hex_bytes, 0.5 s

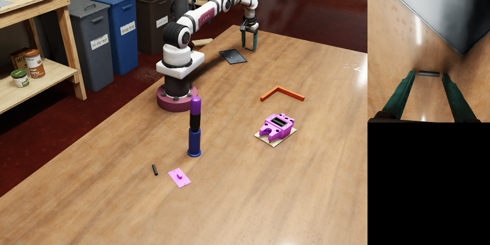R 351 746 1648, 13 98 16, -79 0 61, 54. Camera 1528, 0 61 79, 100 0 0

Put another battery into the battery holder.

80F7FC81680080080092A
